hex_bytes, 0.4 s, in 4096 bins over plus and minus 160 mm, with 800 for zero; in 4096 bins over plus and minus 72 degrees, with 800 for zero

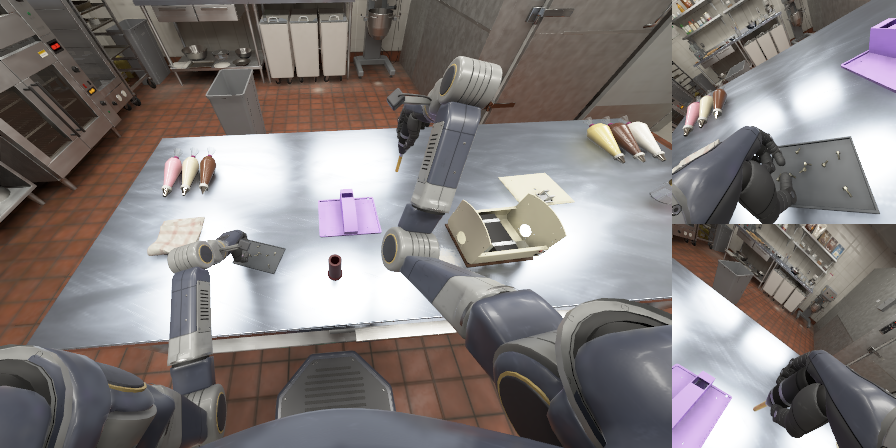R 183 343 527, -1 99 14, -7 -14 99, 27, tips 15 28 123, 24 69 125, 6 71 125, -10 43 56, -21 42 51. L -288 646 359, 18 98 5, 16 2 -99, 3, tips 18 -34 106, 18 -60 108, 6 -44 74, -10 -40 66, -21 -39 59. Base. Camera 672, 0 80 59, 100 0 0

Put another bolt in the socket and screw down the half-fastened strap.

800800800800800800DF580080080080080080080080080080080080080080080087B8129348108047D4F6E800800800800800800800800800800800800800800800800800800
